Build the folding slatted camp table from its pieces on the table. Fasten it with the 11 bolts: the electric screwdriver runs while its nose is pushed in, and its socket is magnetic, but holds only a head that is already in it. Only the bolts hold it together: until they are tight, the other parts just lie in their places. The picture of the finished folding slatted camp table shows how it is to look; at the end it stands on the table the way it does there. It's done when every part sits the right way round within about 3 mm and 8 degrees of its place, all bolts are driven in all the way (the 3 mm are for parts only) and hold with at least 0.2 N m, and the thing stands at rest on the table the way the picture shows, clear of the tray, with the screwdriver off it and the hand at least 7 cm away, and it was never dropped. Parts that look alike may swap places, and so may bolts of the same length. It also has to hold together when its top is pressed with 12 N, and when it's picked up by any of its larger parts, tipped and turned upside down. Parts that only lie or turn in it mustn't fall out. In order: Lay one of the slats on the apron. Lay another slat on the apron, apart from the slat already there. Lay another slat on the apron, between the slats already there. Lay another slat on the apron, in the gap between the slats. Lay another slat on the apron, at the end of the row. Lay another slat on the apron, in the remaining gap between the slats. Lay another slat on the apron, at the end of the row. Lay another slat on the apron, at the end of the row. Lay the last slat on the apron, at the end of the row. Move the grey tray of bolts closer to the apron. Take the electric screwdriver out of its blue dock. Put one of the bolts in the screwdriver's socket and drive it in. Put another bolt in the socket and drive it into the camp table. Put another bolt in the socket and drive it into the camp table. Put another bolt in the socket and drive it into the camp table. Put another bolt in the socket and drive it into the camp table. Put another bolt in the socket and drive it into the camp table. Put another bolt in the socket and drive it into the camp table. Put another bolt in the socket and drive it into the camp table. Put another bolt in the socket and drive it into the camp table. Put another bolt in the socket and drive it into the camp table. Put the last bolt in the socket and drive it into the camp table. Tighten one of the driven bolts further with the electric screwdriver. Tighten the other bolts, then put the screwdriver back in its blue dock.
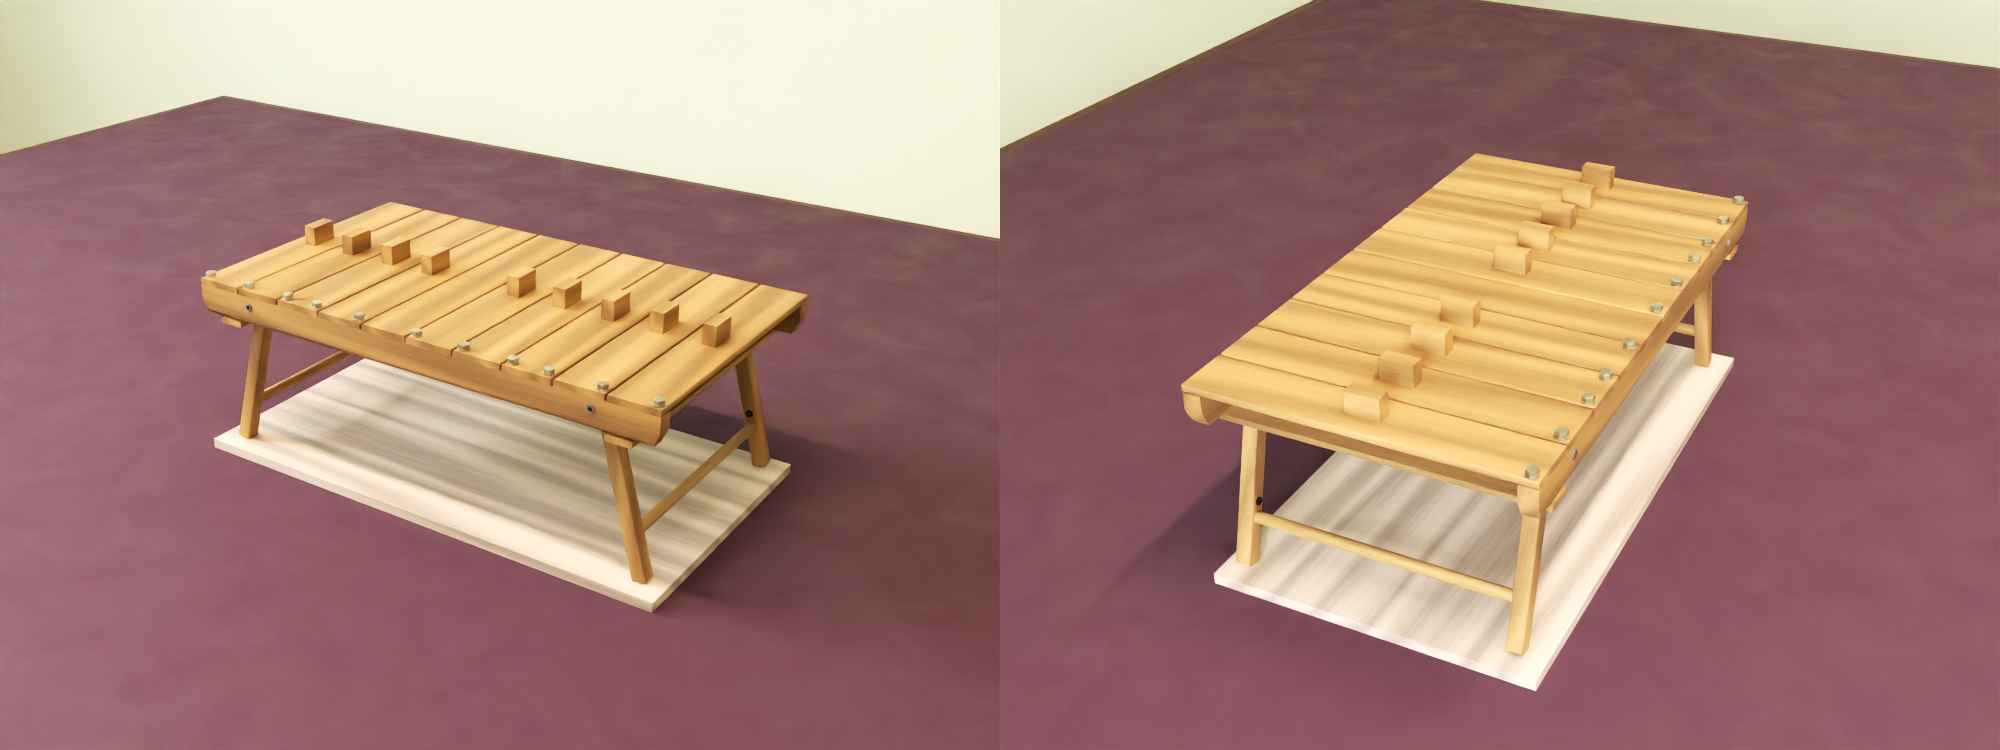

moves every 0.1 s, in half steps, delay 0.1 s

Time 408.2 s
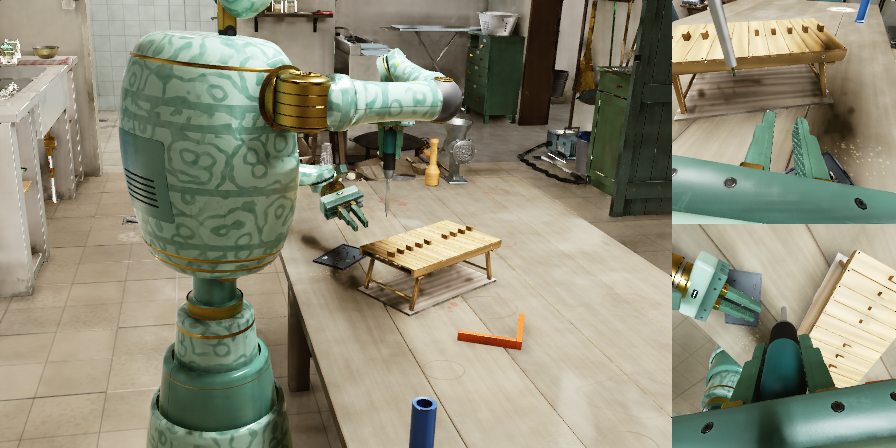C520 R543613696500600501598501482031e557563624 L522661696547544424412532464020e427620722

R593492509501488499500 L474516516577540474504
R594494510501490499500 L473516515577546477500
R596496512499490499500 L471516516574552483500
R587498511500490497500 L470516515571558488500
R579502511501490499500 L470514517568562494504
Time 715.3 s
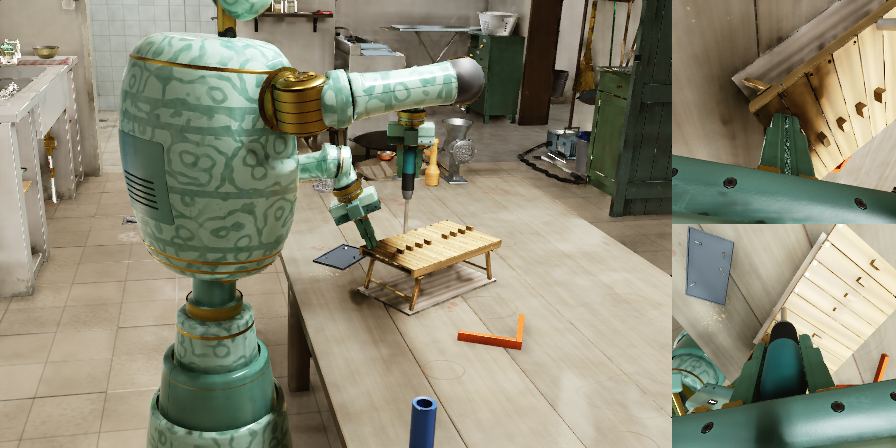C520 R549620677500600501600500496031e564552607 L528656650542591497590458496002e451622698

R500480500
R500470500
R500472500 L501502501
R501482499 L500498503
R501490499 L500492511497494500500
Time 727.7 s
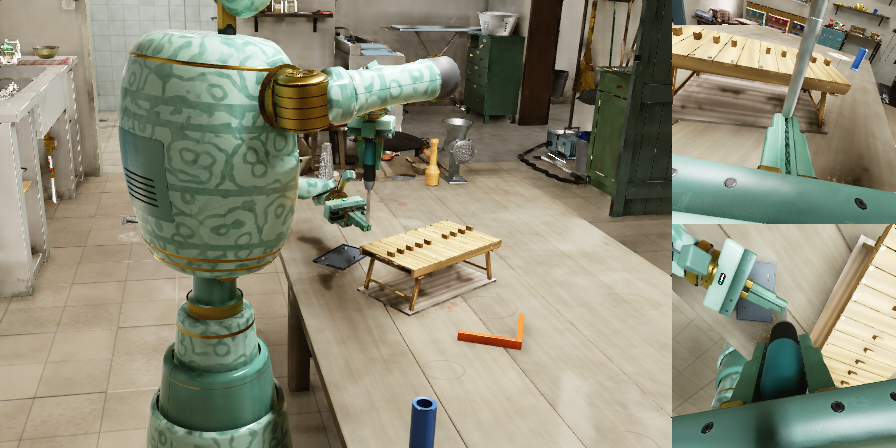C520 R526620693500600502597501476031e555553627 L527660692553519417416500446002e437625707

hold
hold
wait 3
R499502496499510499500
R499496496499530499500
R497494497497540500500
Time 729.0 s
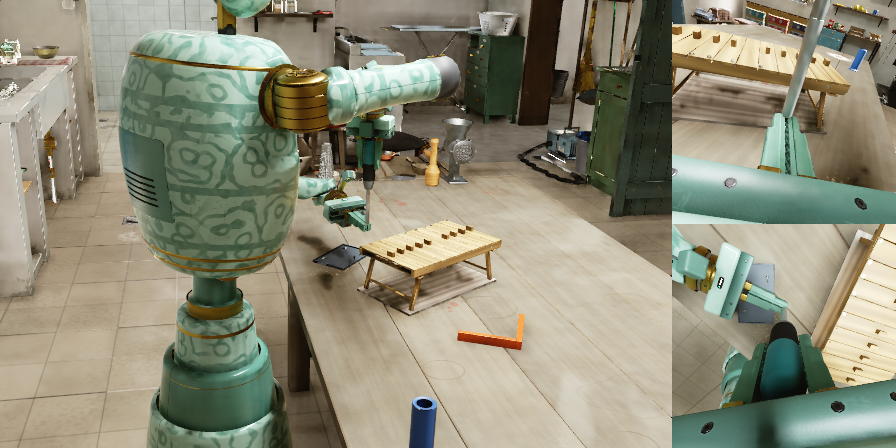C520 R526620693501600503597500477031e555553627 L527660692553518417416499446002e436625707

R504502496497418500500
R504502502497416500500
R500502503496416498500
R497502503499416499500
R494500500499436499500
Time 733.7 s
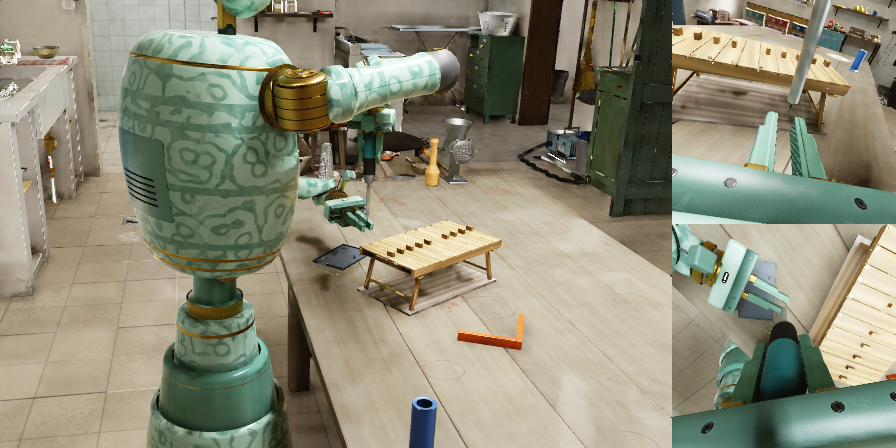C520 R526616693500600502597501475031e555550627 L527660692553518417416499446015e437625707

hold
hold
hold
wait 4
R499496499
R504492493500498500500 L496500504503500497500
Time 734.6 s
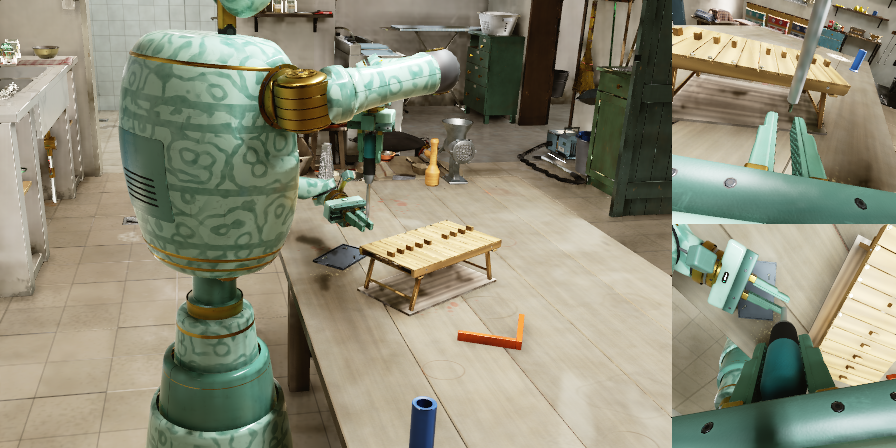C520 R526616693500600502597501475031e555550627 L527660692553518417416499446015e437625707

R510486485500496500500 L494500508510502493504
R521480470500492500500 L491502511526508484500e487508504
R530476456500488500500 L491506511543514473500
R542482436500484500500 L491510508561520462500
R549490427499482499500 L491510505571528456500
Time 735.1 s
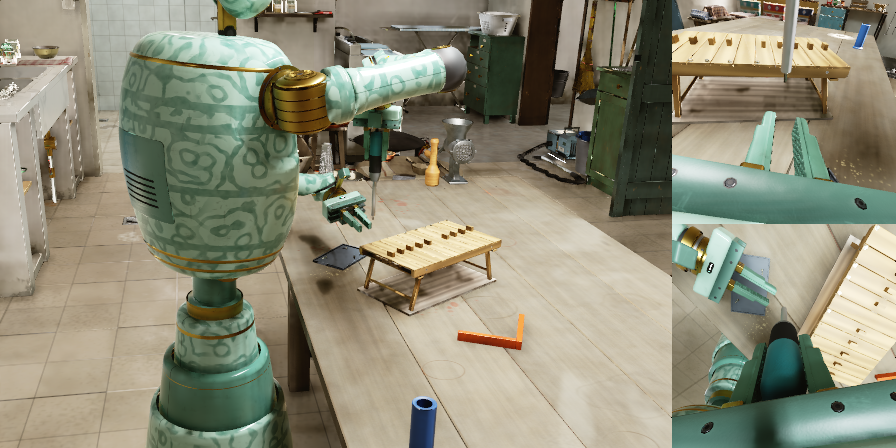C520 R530613688500600502598501481031e558548620 L525661694551528419414519452019e434626708

R545498431499484499500 L490512504574536456500
R536500445500486500500 L493512507574540456505
R525504460499490501500 L494512508574546459500
R518504475499494501500 L494512505571552464500
R510500488 L493510507568560467500
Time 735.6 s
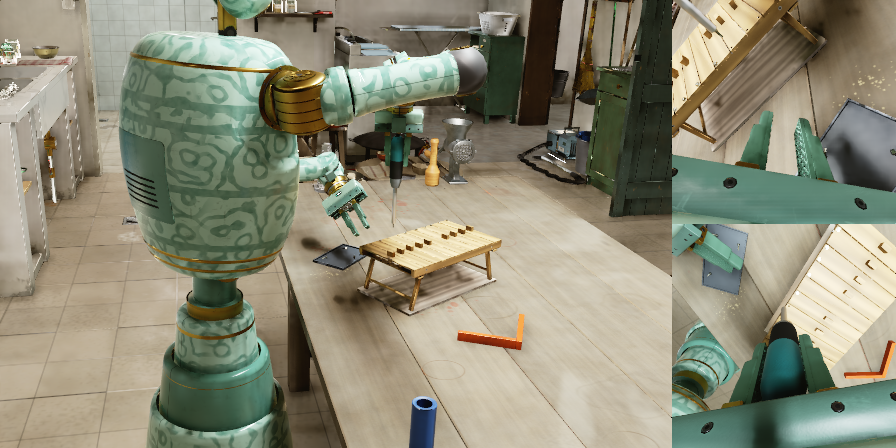C520 R542613671499600501600501495031e564547602 L523664696542564436429567521024e431626711

L491510508565564472500
L490510510563566477500e515490505
R497498500 L487512509559570481505
L488510508557576485500
L490508510554578490500
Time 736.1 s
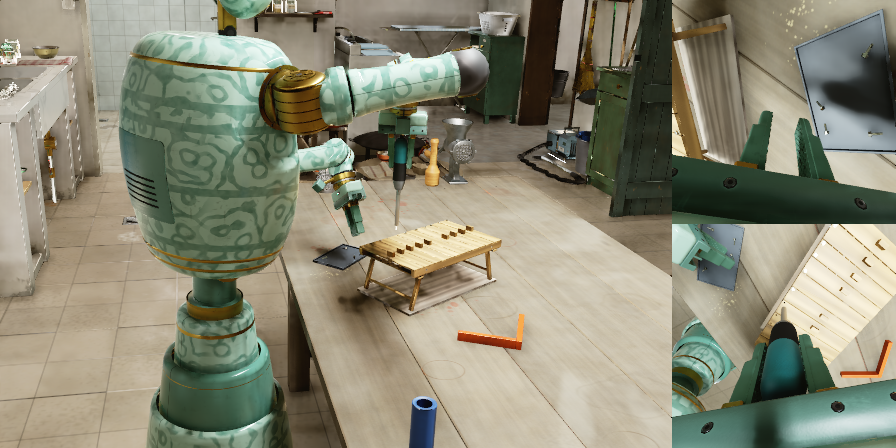C520 R543613670499600501600501496031e564547601 L521668698528586457473549583029e434624712

L490508510551580496500
L488506508545582501500
L491506508541578506500
L494506508535570508504
L494504505525550509500
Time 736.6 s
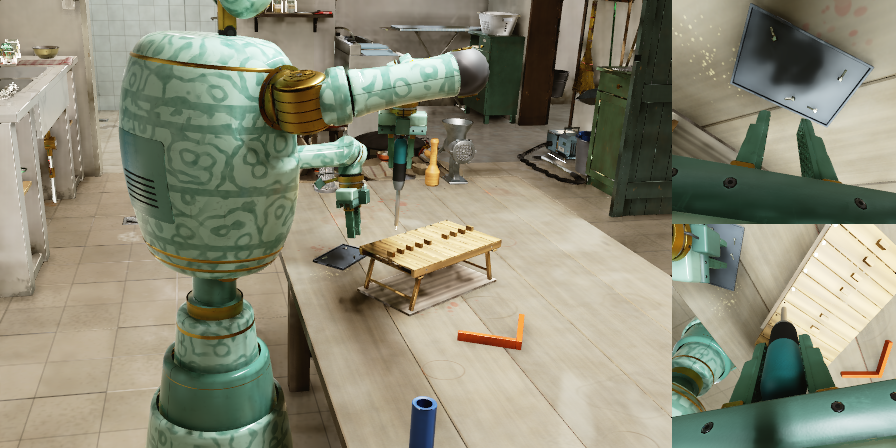C520 R542613670499600501600501496031e564547601 L518670701507599490549506587031e444618714

L496502504517534506497
L496502501507516504500
L497500500501504501500
hold
hold
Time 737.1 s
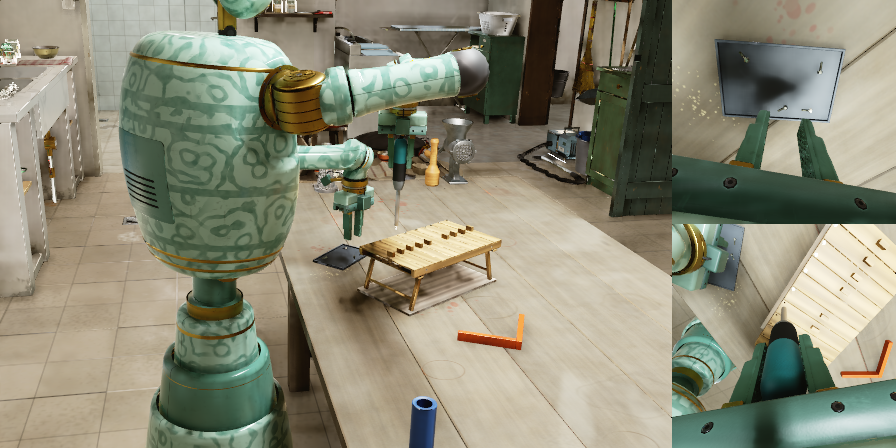C520 R542613670499600501600501496031e564547601 L517671702501600499567500574030e446617714

hold
hold
hold
hold
L500498500
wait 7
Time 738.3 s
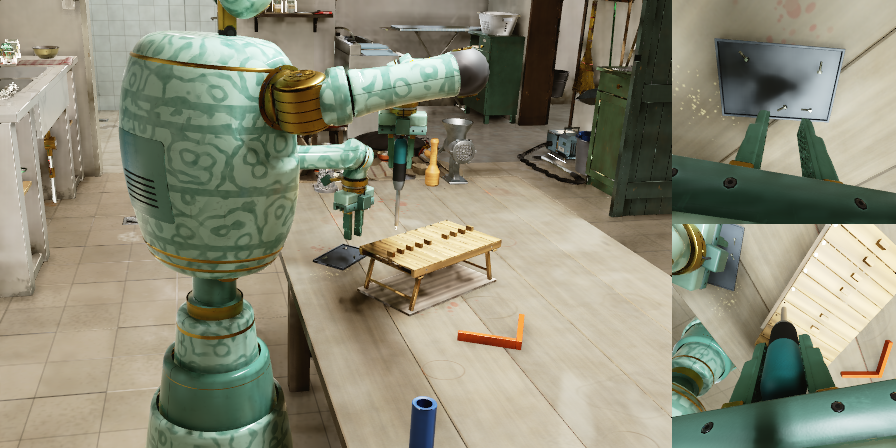C520 R543613670499600501600501496031e564547601 L517671702501600499567500575030e446617714

hold
hold
hold
hold
hold
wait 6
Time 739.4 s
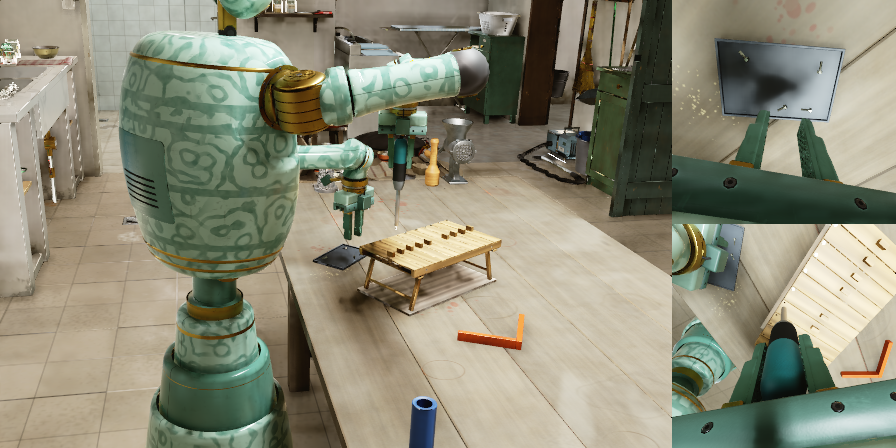C520 R543613670499600501600501496031e564547601 L517671702501600499567500575030e446617714

hold
hold
hold
hold
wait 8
L499504499500500500495
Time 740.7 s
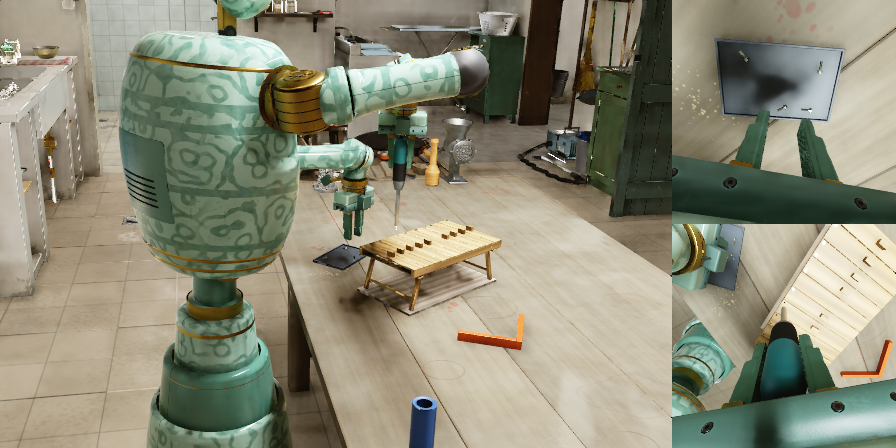C520 R543613670499600501600501496031e564547601 L517671702501600499567500575030e446617714

L500514497500502500500
L503526494500502500495
L506538495500502500500
L504546496500502500497
L501544499501502499500
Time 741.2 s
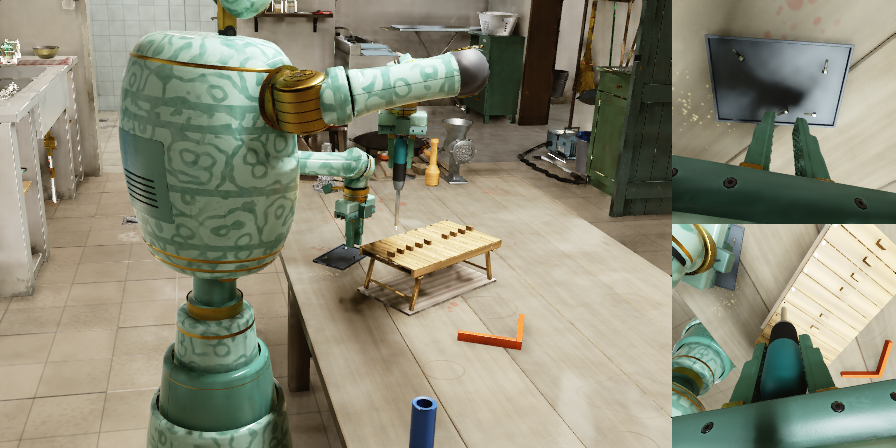C520 R543613670499600501600501496031e564547601 L518678701500600499568501574017e446618712

L499536499
L499522499
L499510499
hold
L499500499500500500495
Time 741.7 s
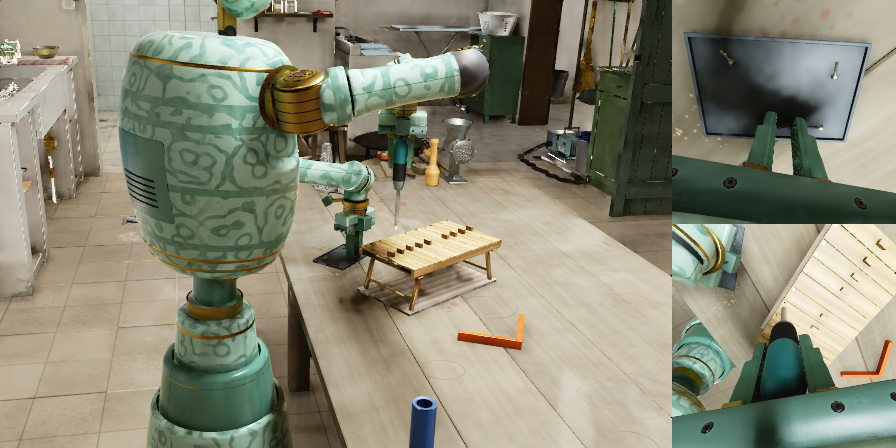C520 R543613670499600501600501496031e564547601 L518685701501600500568500573017e447619709

hold
hold
L500498500499500499497
hold
L500500500500500500497
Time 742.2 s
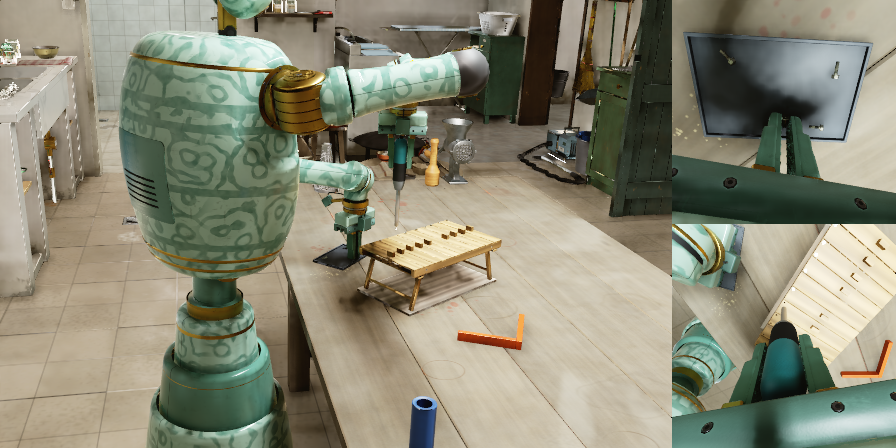C520 R543613670499600501600501496031e564547601 L518685701501600499568500573008e447619709

hold
hold
L499498499
L497492500
L494488503500500500505
L489486505
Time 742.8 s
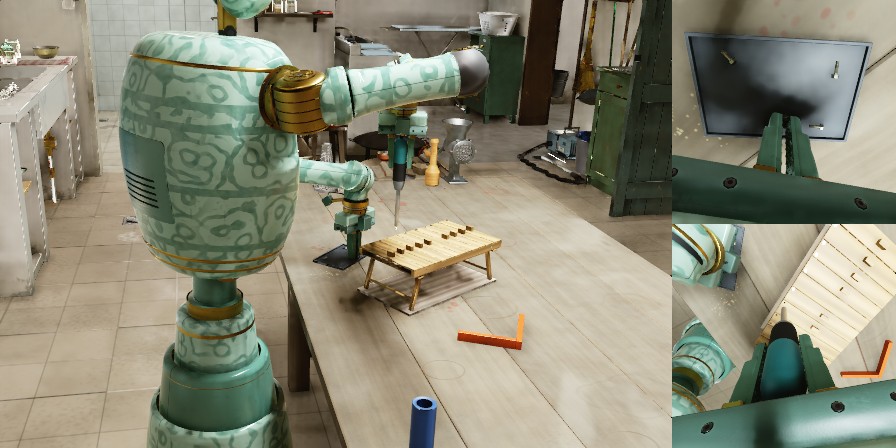C520 R543613670499600501600501496031e564547601 L518684701501600499568500573006e447619710

L486492508
L484504509
L487512507
L491514503
L494510500500500500515
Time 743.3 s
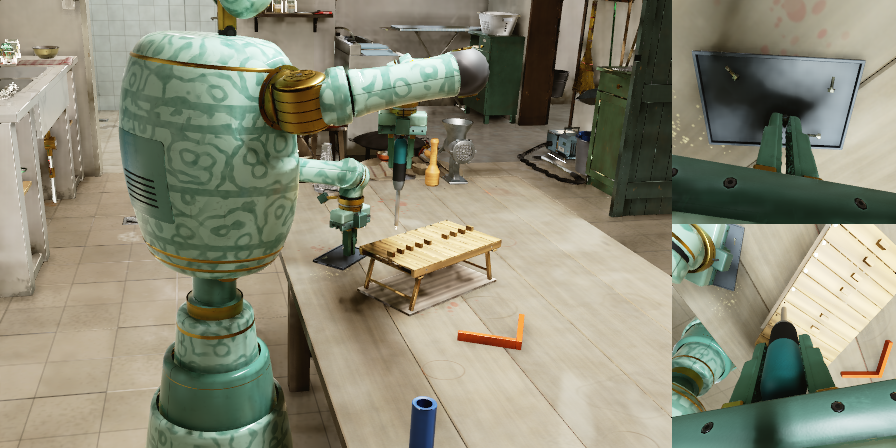C520 R542613670499600501600501496031e564547601 L515684703501600499568500573006e443620712

L497504500500500500511
hold
hold
L500496500
L500486500
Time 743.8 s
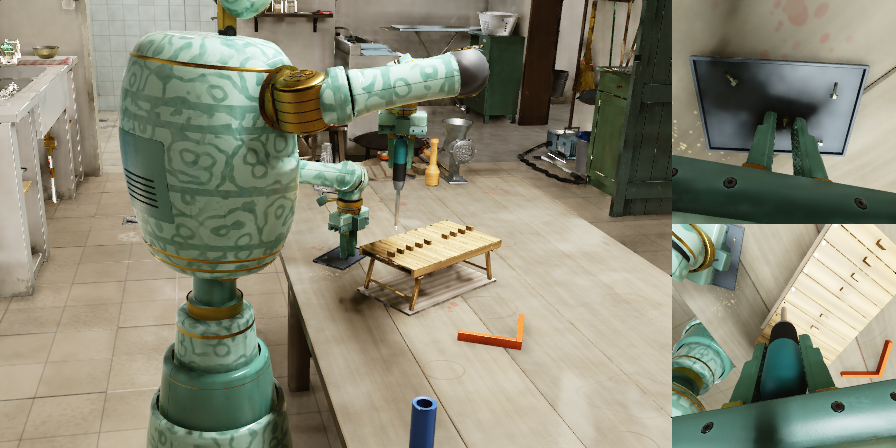C520 R543613670499600501600501496031e564547601 L514686703501600499568500573017e443620711

L499472501500506500504
L498456507500518500500
L497448511500530500507
L497450511500542500500
L495460510500544500500
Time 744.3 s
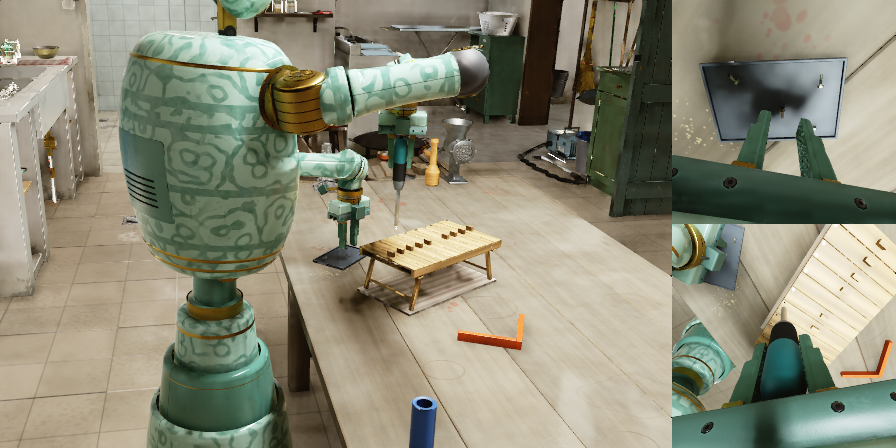C520 R542613670499600501600501496031e564547601 L514677705501600499577500564028e442618715

L497476506500534500500
L498488504500522500500
hold
L499498499500502500505
hold
